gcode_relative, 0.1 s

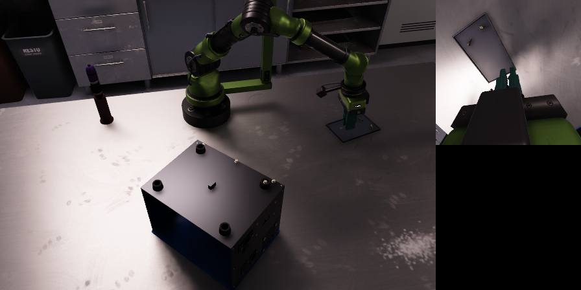R 211 428 823, 1 13 -99, 100 -5 1, 8. Camera 1039 -63 1587, -72 7 -69, 13 99 -4

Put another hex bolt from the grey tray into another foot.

G91 G1 X7.6 Y-15.9 Z6.4 A2.3 B-0.4 C-6.0 S0.0
